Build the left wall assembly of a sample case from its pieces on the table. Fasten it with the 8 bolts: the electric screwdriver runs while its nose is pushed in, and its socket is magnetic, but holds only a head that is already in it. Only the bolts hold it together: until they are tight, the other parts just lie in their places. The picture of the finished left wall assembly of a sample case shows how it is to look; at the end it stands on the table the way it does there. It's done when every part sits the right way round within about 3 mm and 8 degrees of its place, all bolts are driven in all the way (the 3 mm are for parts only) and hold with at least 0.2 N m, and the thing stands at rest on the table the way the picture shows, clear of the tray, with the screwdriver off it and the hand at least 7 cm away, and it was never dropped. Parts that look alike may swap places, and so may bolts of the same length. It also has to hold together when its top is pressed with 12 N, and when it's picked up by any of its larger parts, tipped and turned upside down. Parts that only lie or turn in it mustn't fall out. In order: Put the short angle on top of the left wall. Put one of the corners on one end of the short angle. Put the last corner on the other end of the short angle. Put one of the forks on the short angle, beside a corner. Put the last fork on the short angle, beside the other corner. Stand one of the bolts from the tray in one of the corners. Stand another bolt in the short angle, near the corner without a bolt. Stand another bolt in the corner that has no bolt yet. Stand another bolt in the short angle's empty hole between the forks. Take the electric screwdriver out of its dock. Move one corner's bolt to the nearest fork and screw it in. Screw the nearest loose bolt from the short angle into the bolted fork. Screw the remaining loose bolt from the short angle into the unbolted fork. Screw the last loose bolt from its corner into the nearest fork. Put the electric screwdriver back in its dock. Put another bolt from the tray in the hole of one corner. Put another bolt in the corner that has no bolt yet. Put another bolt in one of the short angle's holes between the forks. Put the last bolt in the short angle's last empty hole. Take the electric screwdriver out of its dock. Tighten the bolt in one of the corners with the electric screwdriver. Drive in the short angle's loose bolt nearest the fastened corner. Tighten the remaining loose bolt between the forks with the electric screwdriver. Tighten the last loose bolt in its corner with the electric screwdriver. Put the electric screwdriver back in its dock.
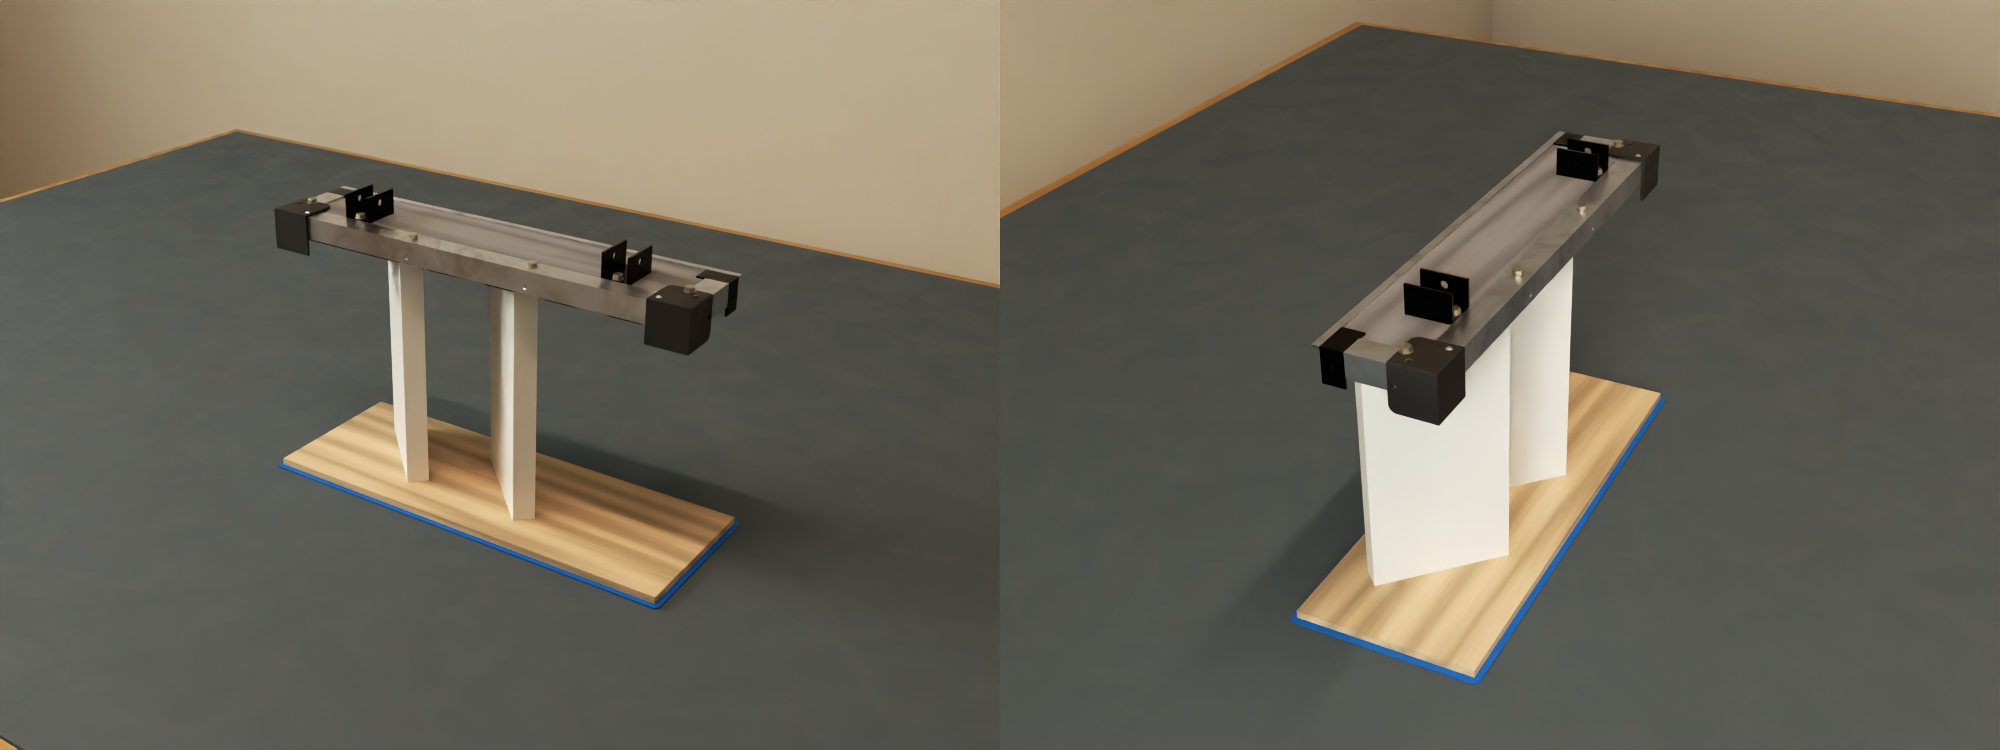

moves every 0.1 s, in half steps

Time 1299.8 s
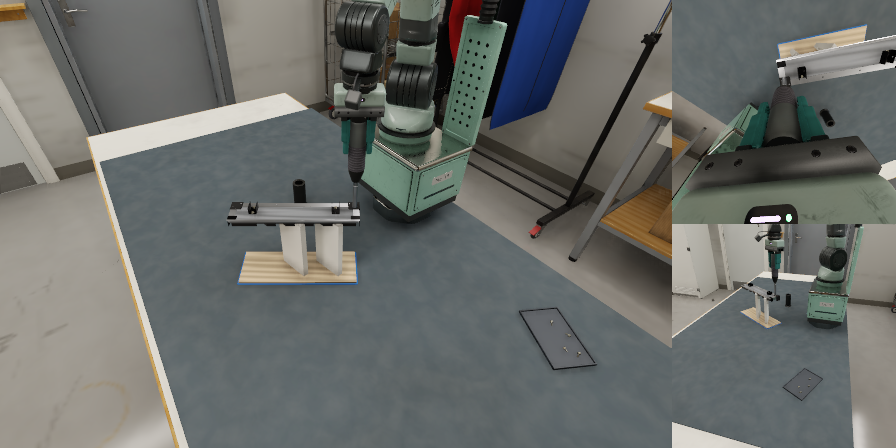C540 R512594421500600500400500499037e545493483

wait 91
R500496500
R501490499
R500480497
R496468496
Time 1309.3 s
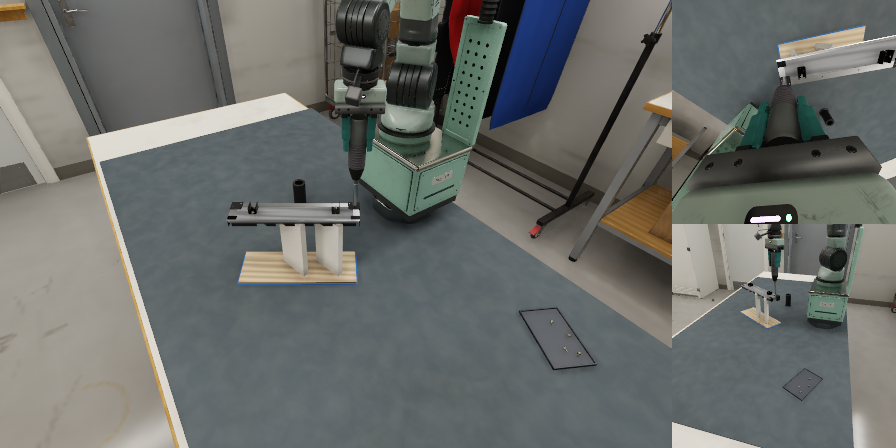C540 R512592420500600500400500499037e546493483

R486462494
R463472485
R446490479
R449504482
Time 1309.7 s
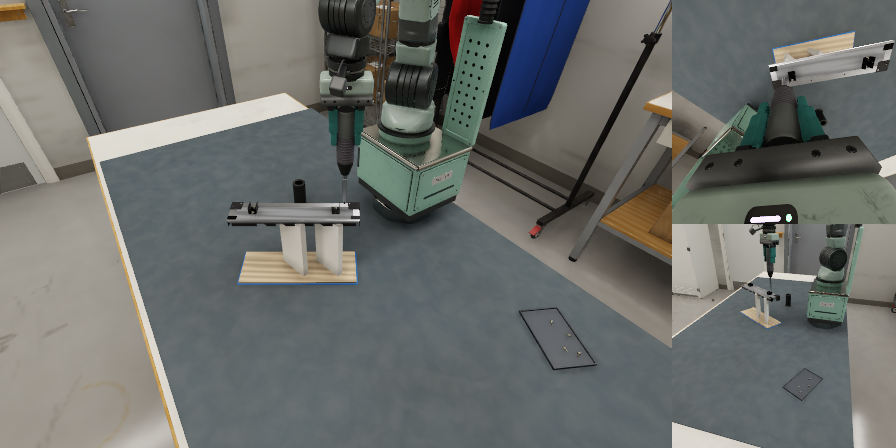C540 R504588417500600500400500499037e544494481

R462508488
R482510495
R496510498
R501508501
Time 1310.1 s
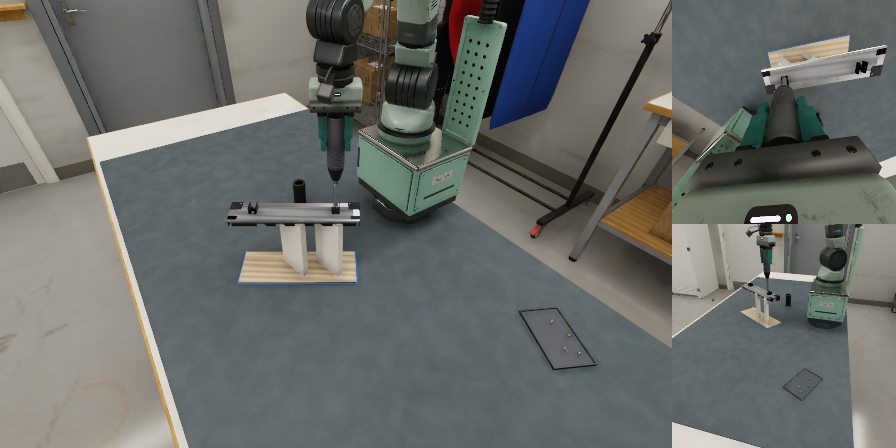C540 R501590416500600500400500499037e542495477

R501506501
hold
hold
hold
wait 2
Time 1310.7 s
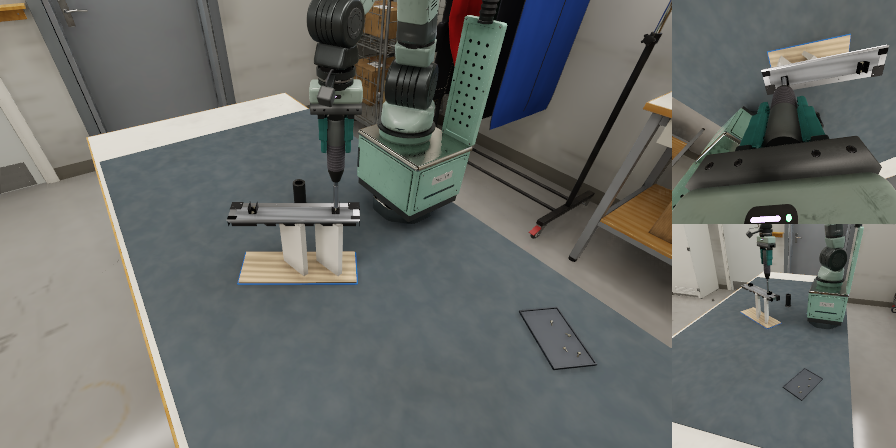C540 R501591416500600500400500499037e542495477

hold
hold
hold
hold
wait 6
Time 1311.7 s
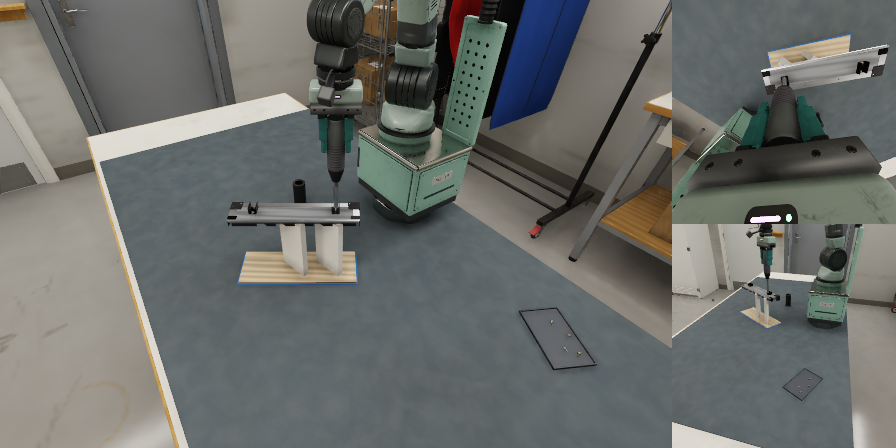C540 R501591416500600500400500499037e542495477

hold
hold
hold
hold
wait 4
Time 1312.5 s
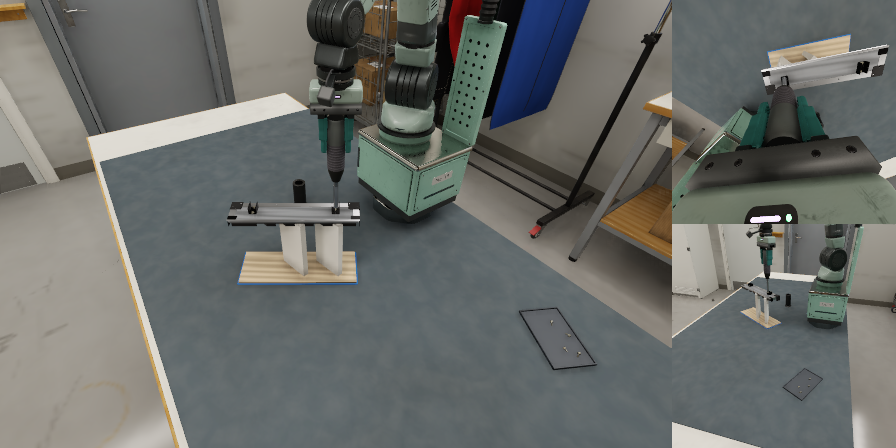C540 R501591416500600500400500499037e542495477

hold
hold
hold
hold
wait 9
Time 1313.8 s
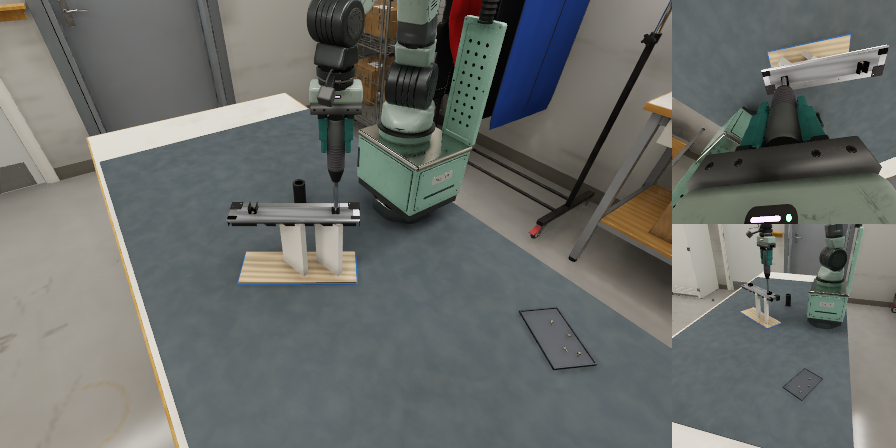C540 R501591416500600500400500499037e542495477

hold
hold
hold
hold
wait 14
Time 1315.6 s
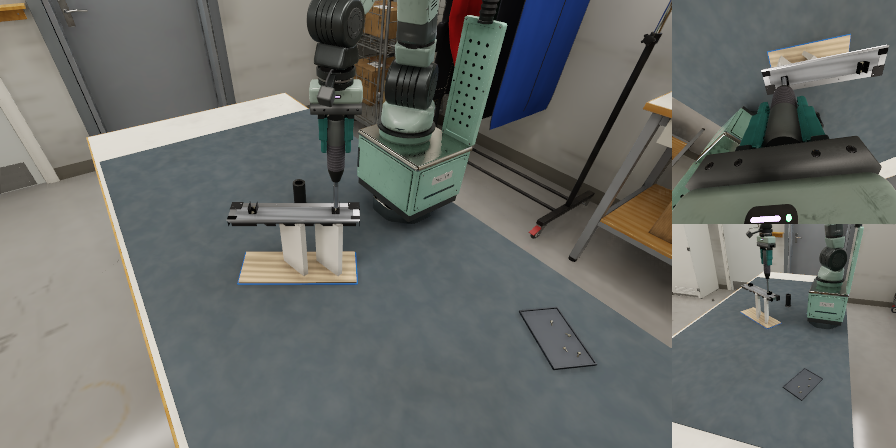C540 R501591416500600500400500499037e542495477

hold
hold
hold
hold
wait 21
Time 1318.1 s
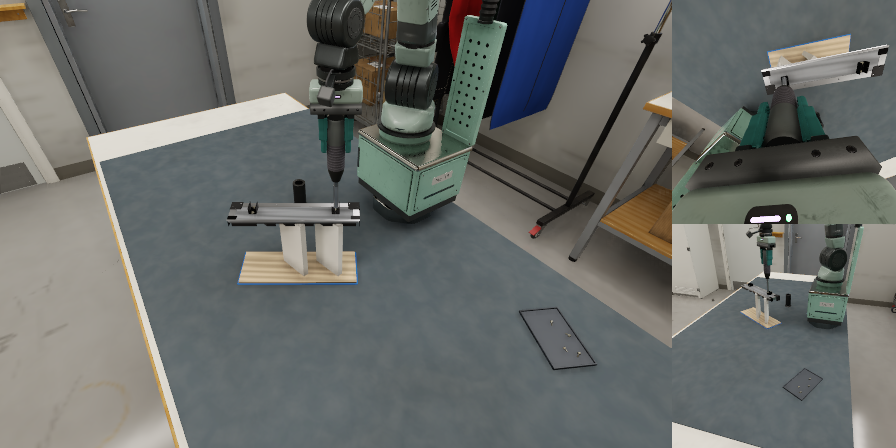C540 R501591416500600500400500499037e542495477

hold
R500498500
R499502501
R500506503
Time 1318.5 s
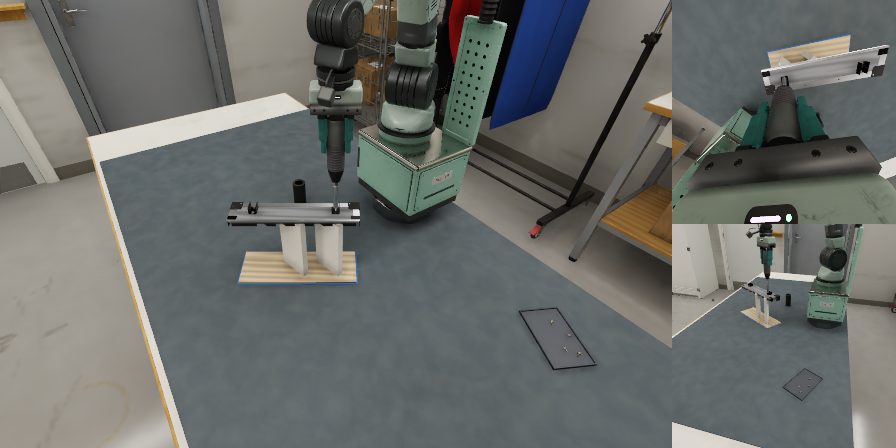C540 R501591416500600500400500499037e541495477

R500508503
R500506500
R500506500
R500506500
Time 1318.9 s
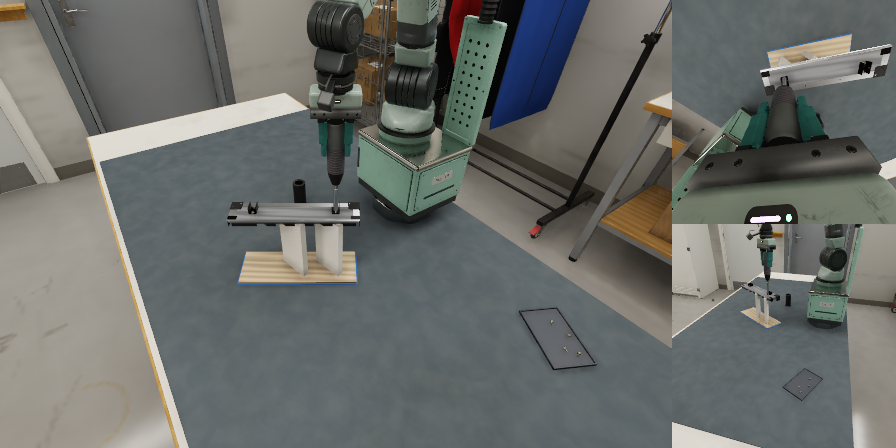C540 R501593417500600500400500499037e541495476

R500506500
R500504500
R500504500
R500504500
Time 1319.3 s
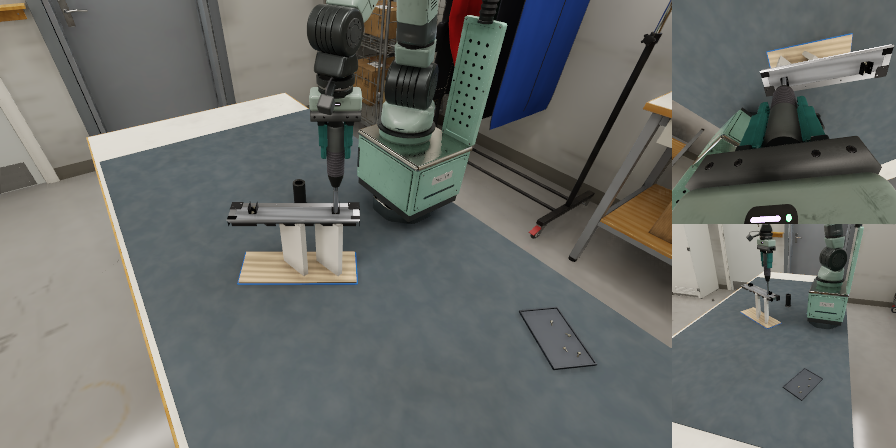C540 R501594417500600500400500499037e541495475

R500506500
R500508500
R500508500
R500508500
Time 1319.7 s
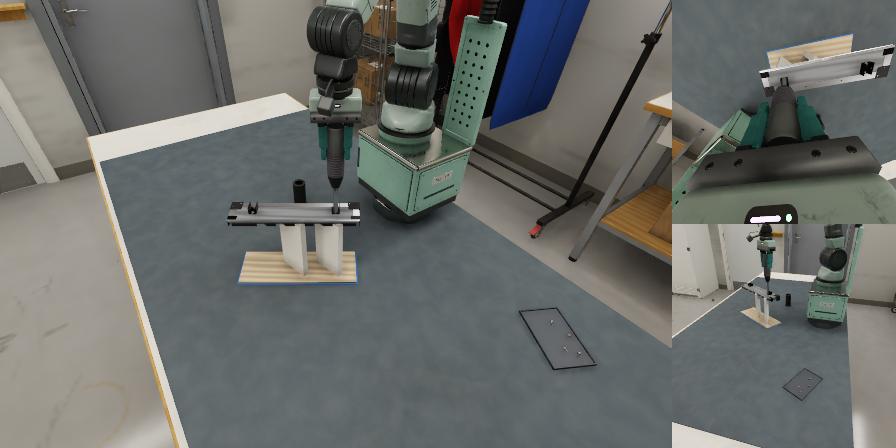C540 R501595417500600500400500499037e541495475

hold
hold
R501508499
hold
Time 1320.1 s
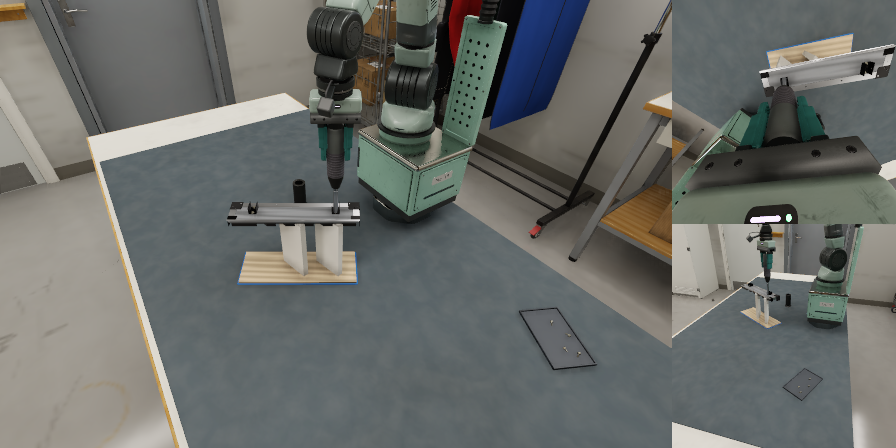C540 R501595417500600500400500499037e540495475

hold
R500506500
hold
hold
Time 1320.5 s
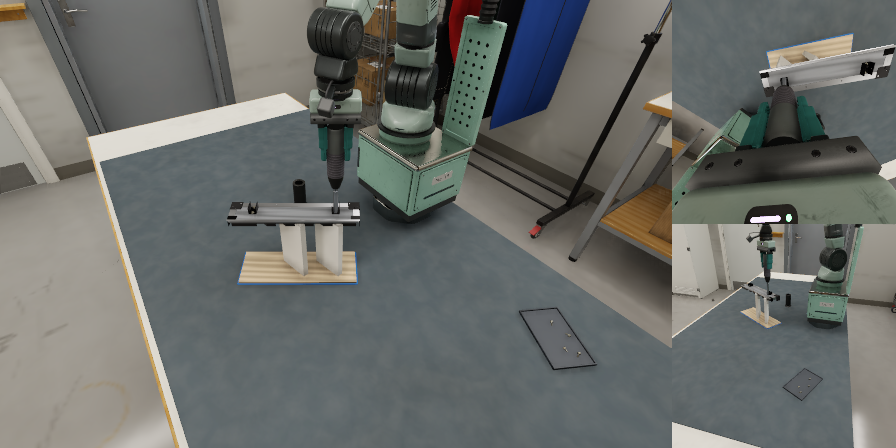C540 R501595417500600500400500499037e540495475

R501506501500500500500
hold
hold
hold
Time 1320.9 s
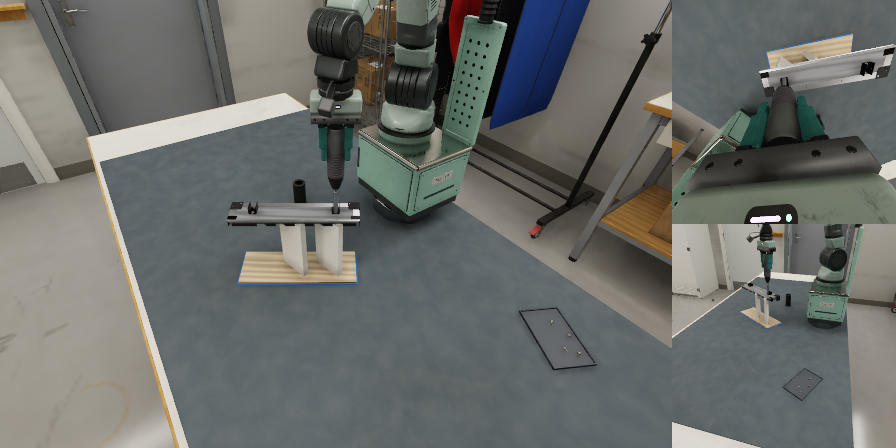C540 R501596417500600500400500499037e541495475

R501508501
hold
hold
hold
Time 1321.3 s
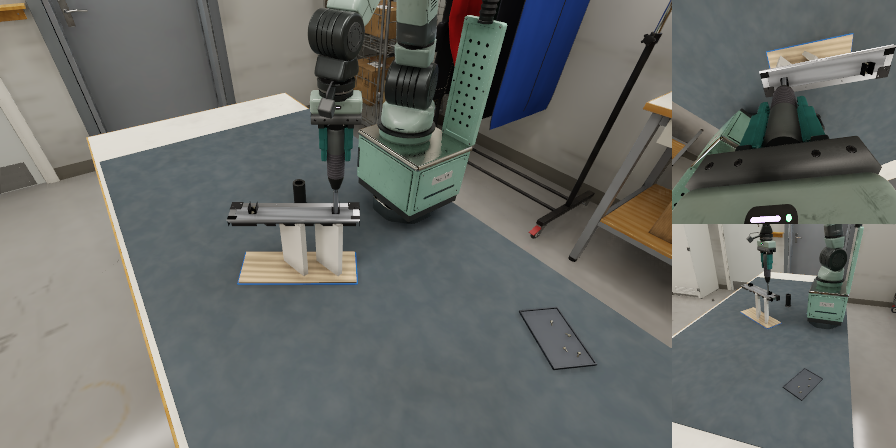C540 R501596417500600500400500499037e541495475

R500508500
hold
hold
hold
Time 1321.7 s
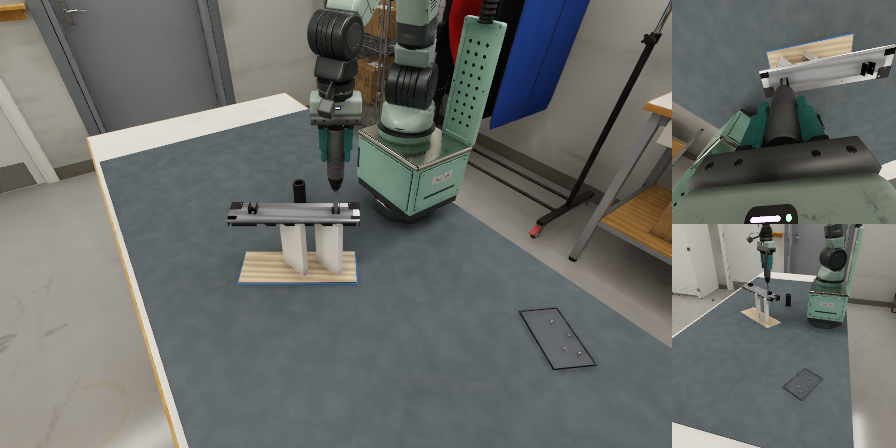C540 R501596417500600500400500499037e540495474

hold
hold
hold
hold
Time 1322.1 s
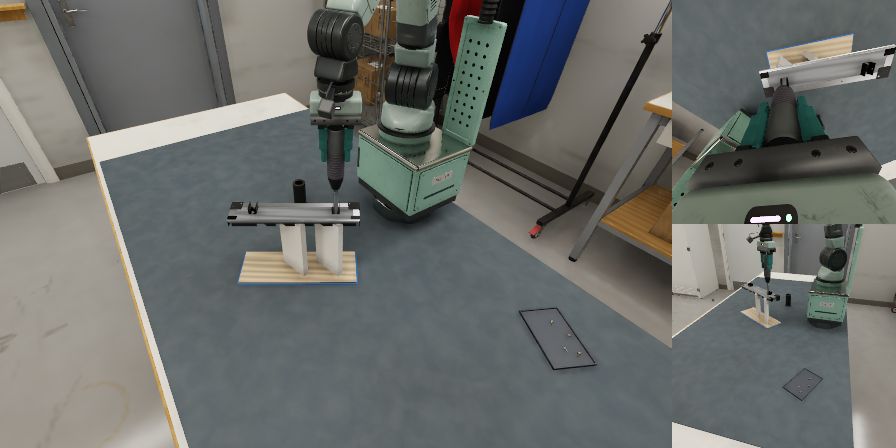C540 R501596417500600500400500499037e540495474

hold
hold
hold
hold
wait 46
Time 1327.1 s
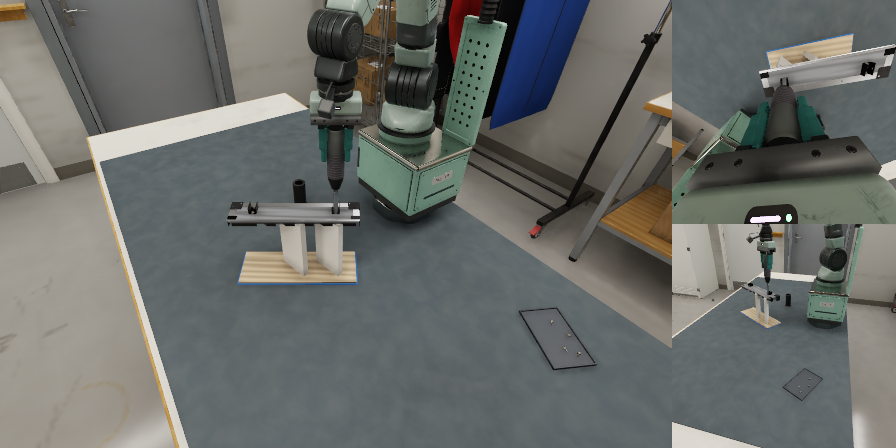C540 R501596417500600500400500499037e540495474

hold
hold
hold
hold
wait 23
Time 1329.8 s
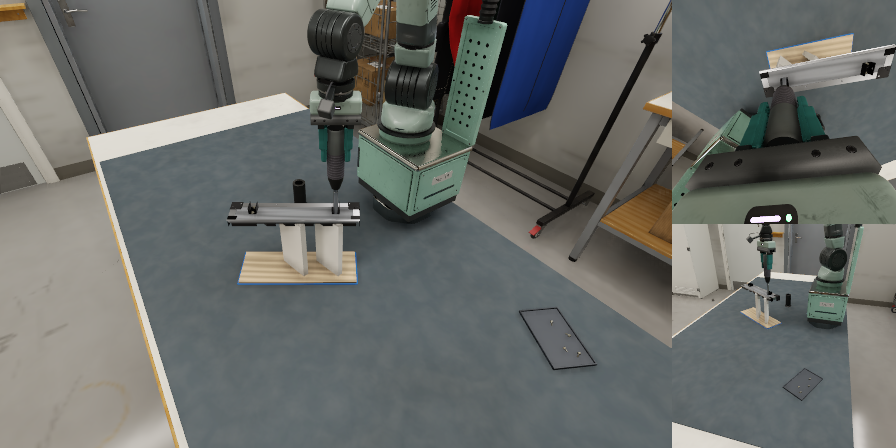C540 R501596417500600500400500499037e540495474

hold
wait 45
R501500501
R501492501
R500476503
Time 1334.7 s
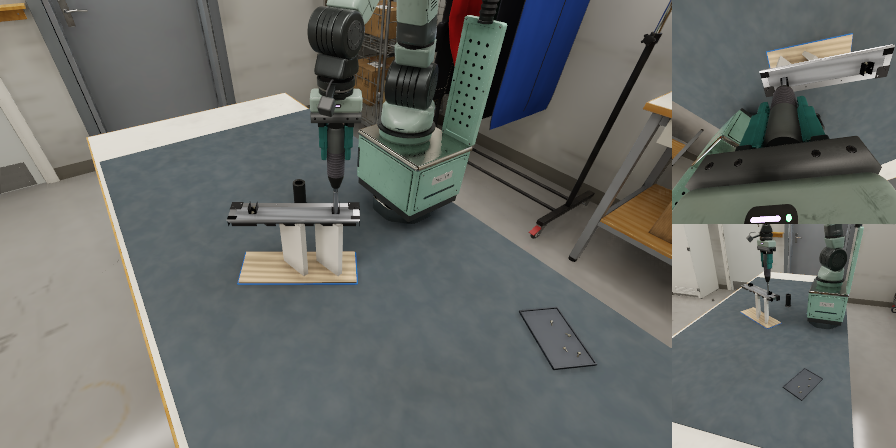C540 R501595417500600500400500499037e541495475

R500456503
R481448517500506500500
R454460542500516500500
R433478566499522499500
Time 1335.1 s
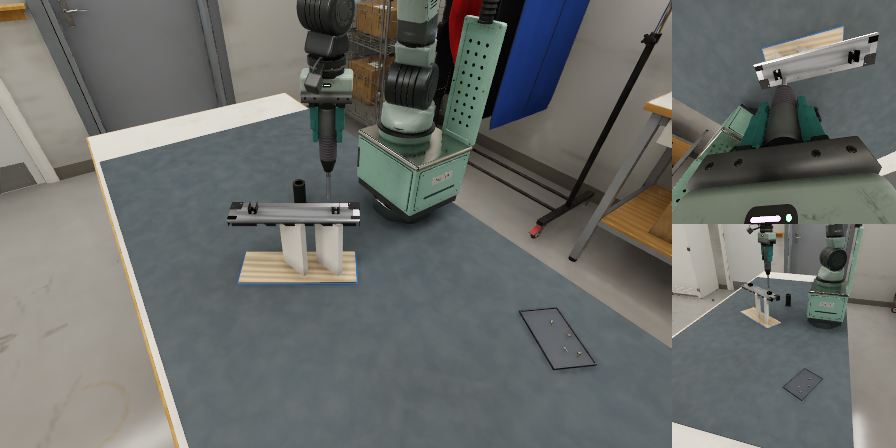C540 R495587422500600500400500506037e542494480

R428494578499520499500
R432508586500516500500
R437514589501512501500
R447522594
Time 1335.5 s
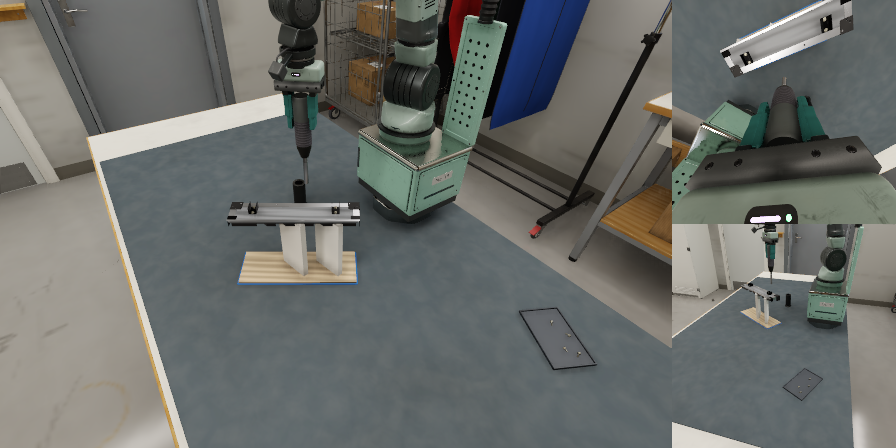C540 R481589440500600499401500517037e540494483

R455528600
R465534599
R471540599500496500500
R479546599500492500500
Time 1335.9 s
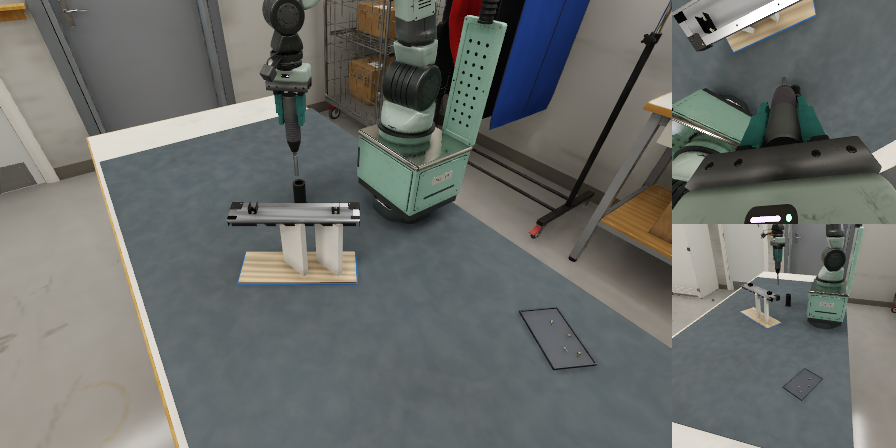C540 R474597460501600499401501515037e538494485

R486550598500488500500
R494556597500484500500
R498560593500482500500
R502562577503482500500
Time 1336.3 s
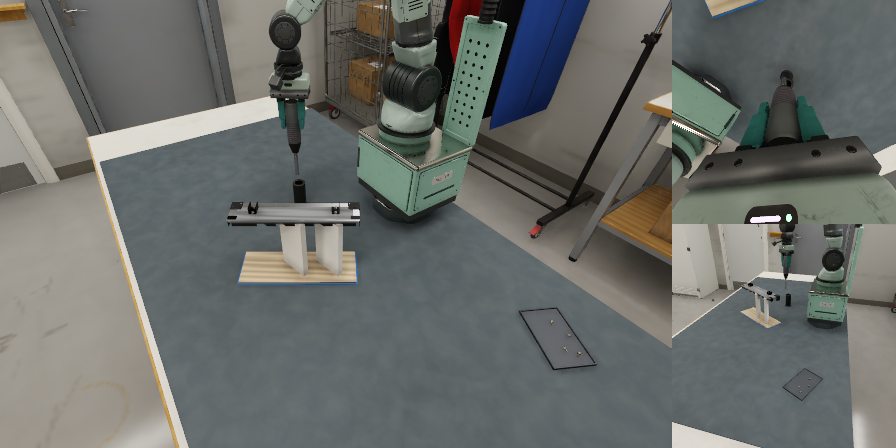C540 R472609480500600498400500504037e533495485

R503558551503486500500
R503560527
R501560510
R501564501
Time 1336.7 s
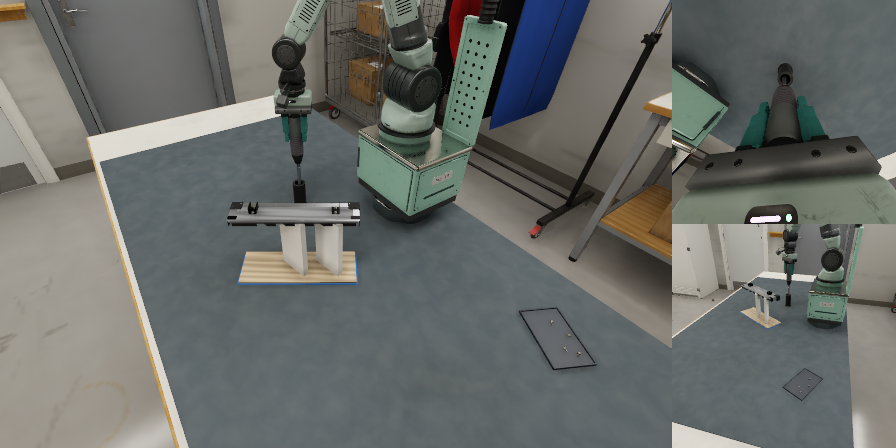C540 R473622485500600500400500499037e523498482

R500566500
R500562500
R500554500
R500540500
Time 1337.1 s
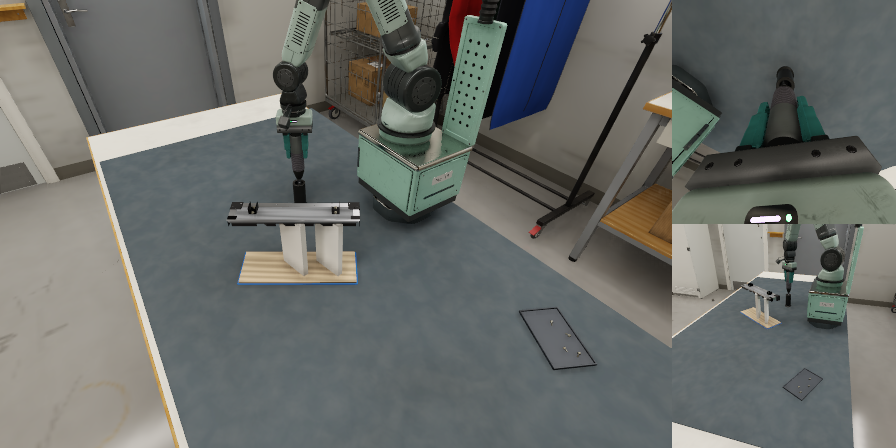C540 R473635485500600500400500500037e511503479

R500528500
R500516500
R500510500
R499504499
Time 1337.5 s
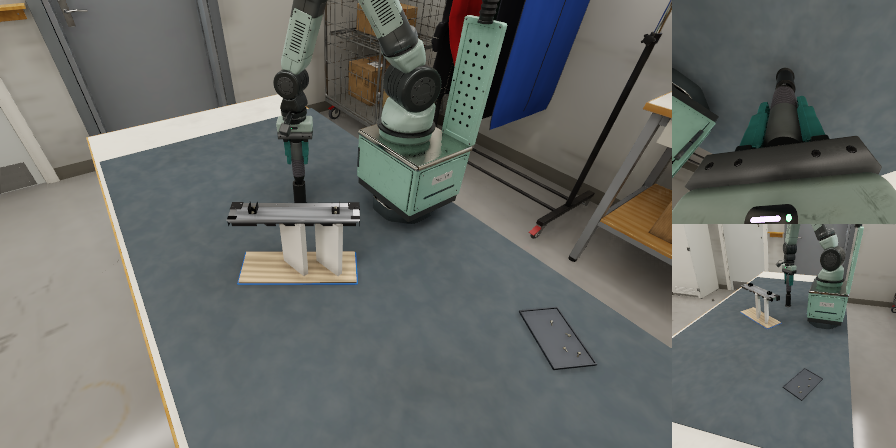C540 R473639485500600500400500500037e506506479

hold
R500498500
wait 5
R500500500
R499504501500498500500
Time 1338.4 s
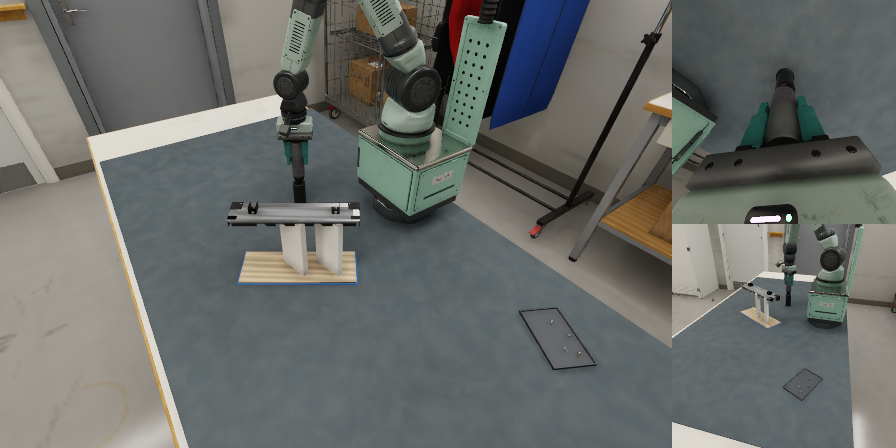C540 R473639485500600500400500500037e505506479

R499506501
R499506499
R499506499
R501506499
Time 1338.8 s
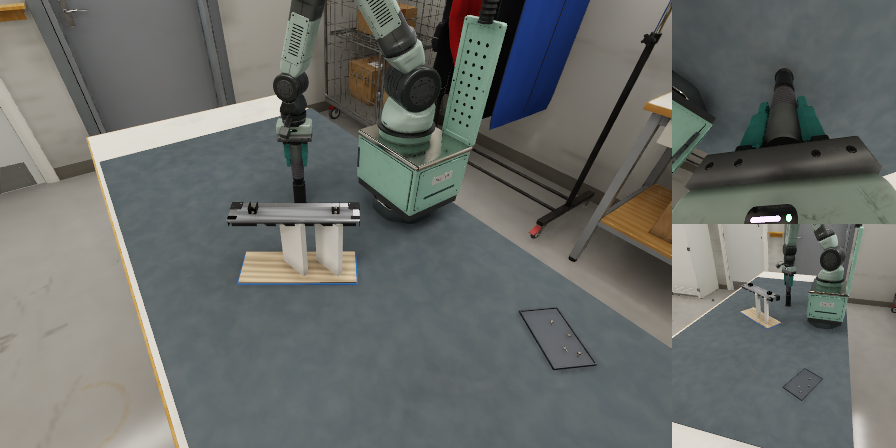C540 R472641485500600500400500499037e504507479

R500498500500500500500
hold
hold
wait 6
R501500499500500500517
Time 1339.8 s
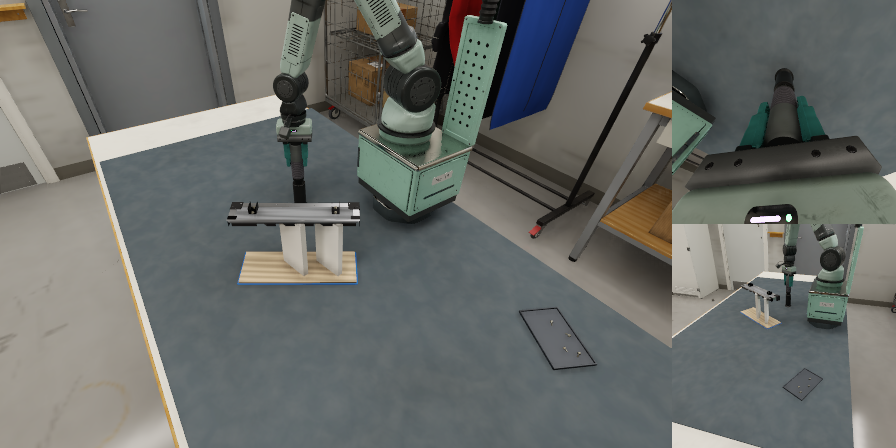C540 R472641485500600500400500499037e504507479

hold
hold
hold
hold
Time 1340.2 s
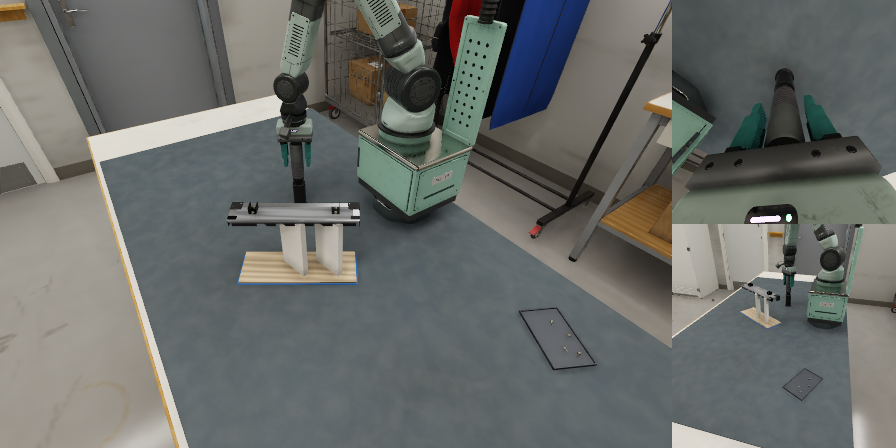C540 R472641485500600500400500499054e504507479

hold
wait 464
R500494500
R500486500
R499470499
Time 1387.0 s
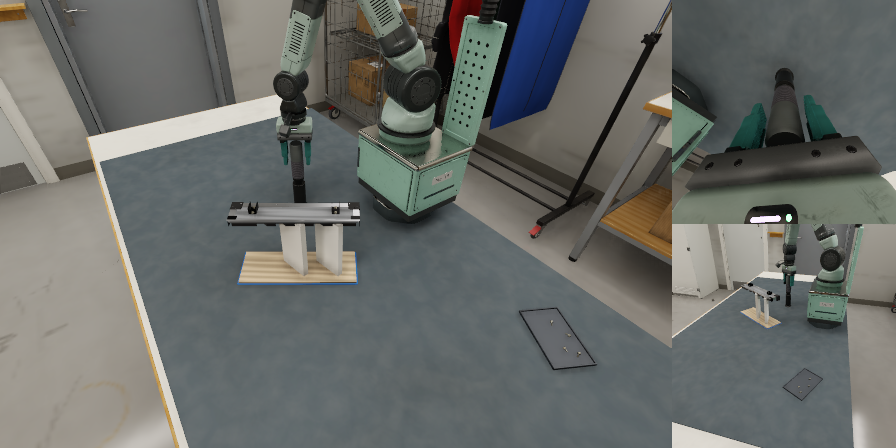C540 R472639485500600500400500499054e505506478

R499450499
R499428499
R499410499
R507408483500496500500
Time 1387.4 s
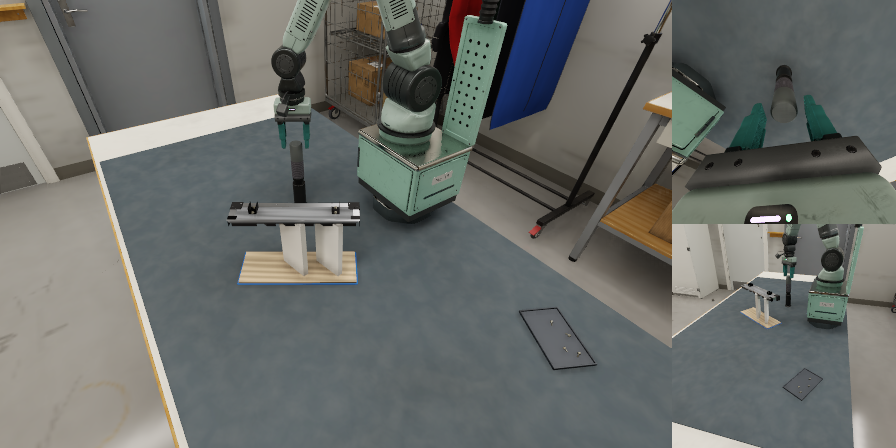C540 R472623484500600500400500499054e518500479

R519420459499492499500
R533434435499484499500
R542446419500476500500
R550456409501468499500
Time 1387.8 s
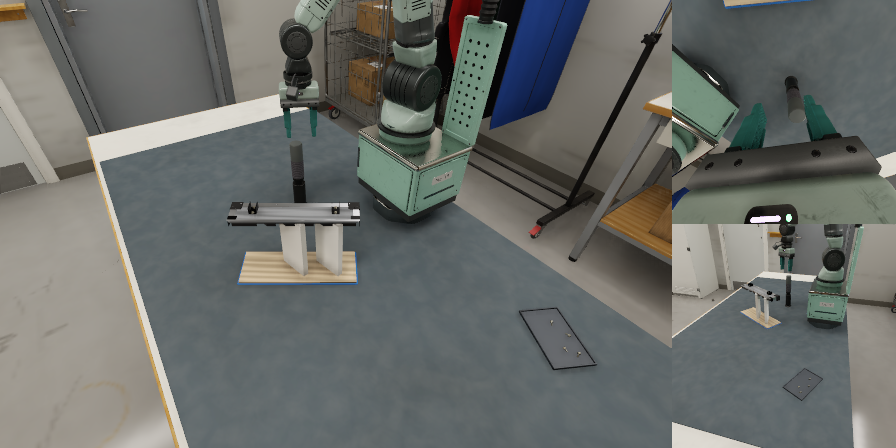C540 R479610471500600500401500485054e535494485

R554464408500462497468
R557472408499454499500
R560480408499448499500
R563488408500442497500
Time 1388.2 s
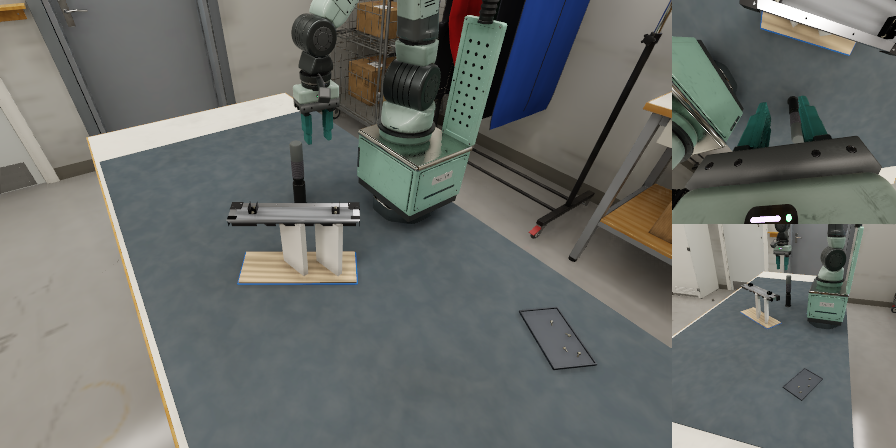C540 R491604452501600500411501454034e542493487

R560494417500442497500
R560500417499440499500
R556506422499442499500
R556510422500442497500
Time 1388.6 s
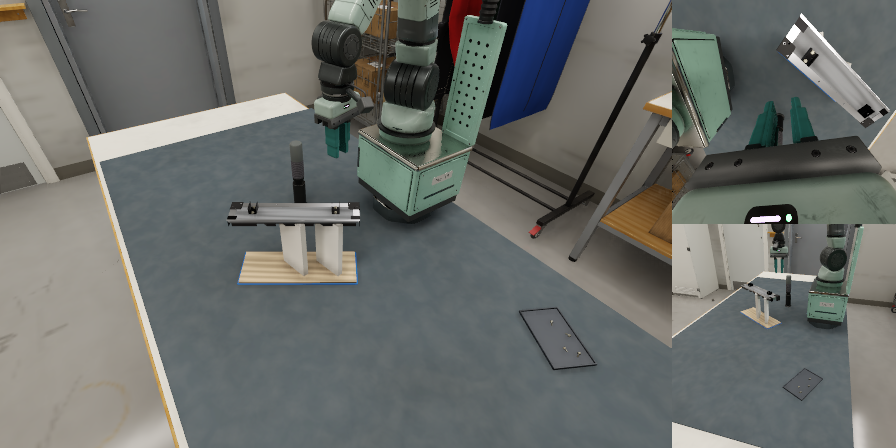C540 R504605435502600501439502421022e543493484

R555514424500442497500
R555522426500444497500
R556528425499442499500
R558530427499442499500
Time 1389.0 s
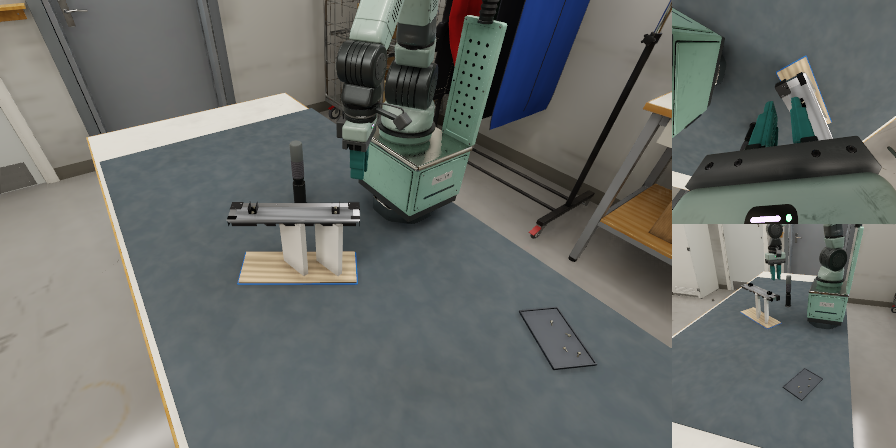C540 R515609420502600502476503403022e541495474

R563532427500442497500
R565534425500442497500
R565536423499442499500
R566540424499442499500
